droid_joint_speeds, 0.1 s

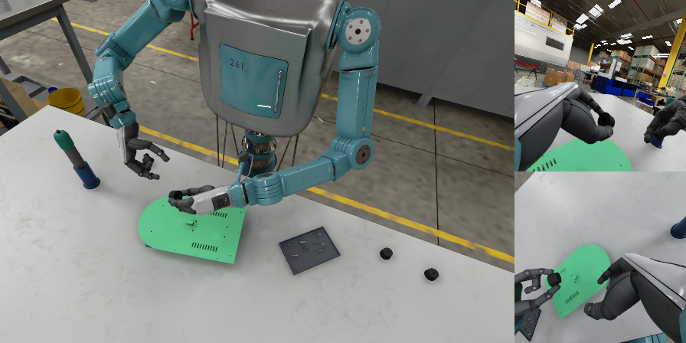R joints 27 49 -33 118 66 -68 108, 430 -138 908, -7 91 -41, 52 -32 -79, 29, tips 15 16 124, 15 77 126, 6 43 74. L joints 26 21 -41 94 77 -21 10, 493 -39 911, -1 -91 -42, -94 16 -31, 13, tips 15 -27 124, 15 -66 125, 7 -45 63. Torso joints 313. Base. Camera 793 251 1490, -61 -19 -77, -37 93 7

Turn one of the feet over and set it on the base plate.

[0.09, 0.22, -0.34, 0.54, -0.84, -0.63, 0.21, 0.70, 0.000, 0.000, 0.000, 0.000, 0.000, 0.000, 0.000, 0.000, 0.000, 0.23, 0.05, 0.09, 0.18, -1.23, -1.01, 0.69, 1.00, 0.000, 0.000, 0.000, 0.000, 0.000, 0.000, 0.000, 0.000, 0.000, 0.000, 0.000, 0.000, 0.00]
